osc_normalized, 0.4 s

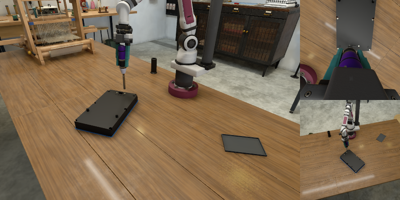R 324 -126 212, 18 9 -98, 46 -89 0, 35. Camera 803 615 538, -57 -64 -52, -75 66 1

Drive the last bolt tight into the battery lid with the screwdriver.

[-0.007, -0.004, -0.025, 0.000, 0.000, 0.000, 1.00]
